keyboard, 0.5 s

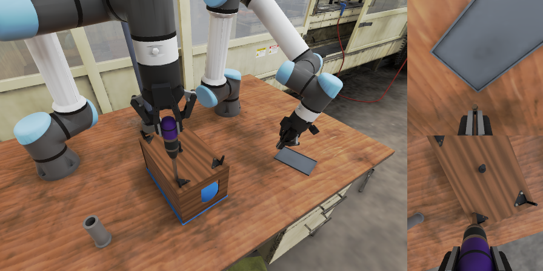R -84 277 375, 0 100 0, 99 0 17, 34. L 302 552 611, -30 95 6, 5 7 -100, 2. Camera 1394, -1 64 77, 100 2 0

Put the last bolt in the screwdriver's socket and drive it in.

R> x10 L> a36 r29 s5 i13 q15 l4 x2
